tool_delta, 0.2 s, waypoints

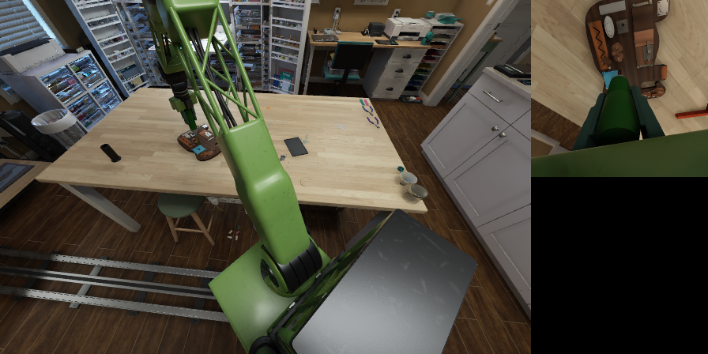R -381 538 797, -2 100 2, 61 0 79, 37. Base. Camera 710, 0 78 63, 100 0 0

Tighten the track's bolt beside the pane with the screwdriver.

R500500481500500497492 B500500500
